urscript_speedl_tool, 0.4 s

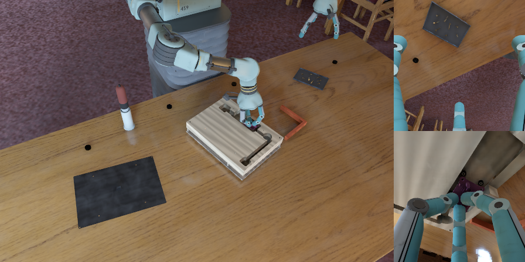R 222 922 806, 17 97 -18, 75 -1 66, 6, tips 0 -10 146, 10 5 146, -10 6 145. L 517 742 1174, 0 100 0, -89 0 -45, 142, tips 0 82 147, 71 -41 147, -71 -41 147. Base. Camera 1002, 1 77 64, 100 -1 0

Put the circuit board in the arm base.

speedl(in_tool([0.002, 0.002, 0.024, 0.01, 0.00, 0.00]), a=5) # right
rq_move(255) # right
set_thumb([0.000, 0.000, 0.000]) # right
set_index([-0.001, 0.002, 0.000]) # right
set_middle([0.002, 0.002, 0.000]) # right
speedl(in_tool([0.000, 0.000, 0.000, 0.00, 0.00, 0.00]), a=5) # left
rq_move(0) # left
set_thumb([0.000, 0.000, 0.000]) # left
set_index([0.000, 0.000, 0.000]) # left
set_middle([0.000, 0.000, 0.000]) # left
set_base([0.000, 0.000, 0.000])
